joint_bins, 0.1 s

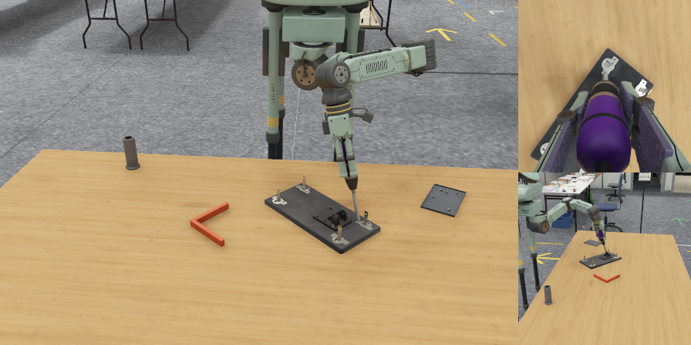R joints -70 105 80 120 -89 -93 47, 685 109 162, 23 23 -94, 97 -16 20, 36. Torso joints 618. Base. Camera 1823 -4 788, -86 -10 -50, -11 99 -1

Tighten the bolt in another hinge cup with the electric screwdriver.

129 130 130 136 135 129 119 42 128 128 128 128
